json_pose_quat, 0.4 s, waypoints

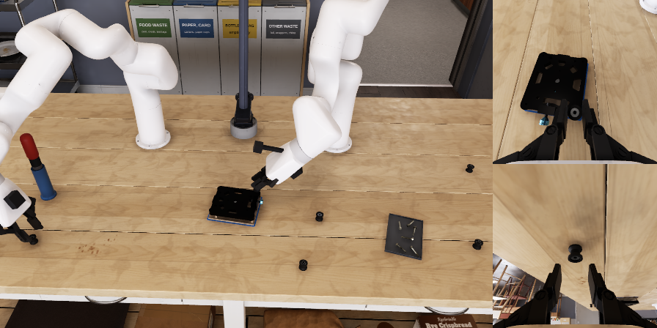R 564 -560 57, 10 39 -91, -97 26 0, 40. L 370 67 82, 0 -70 -71, -100 0 0, 21. Camera 1351 71 936, -78 -4 -63, -4 100 -1
{"right": {"position": [0.564, -0.560, 0.057], "rotation": [0.165, -0.595, 0.776, 0.127], "gripper": 0.040}, "left": {"position": [0.370, 0.067, 0.082], "rotation": [0.270, 0.654, -0.654, 0.269], "gripper": 0.021}}

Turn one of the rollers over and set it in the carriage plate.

{"right": {"position": [0.561, -0.564, 0.050], "rotation": [0.238, -0.582, 0.756, 0.181]}, "left": {"position": [0.370, 0.067, 0.078], "gripper": 0.010}}
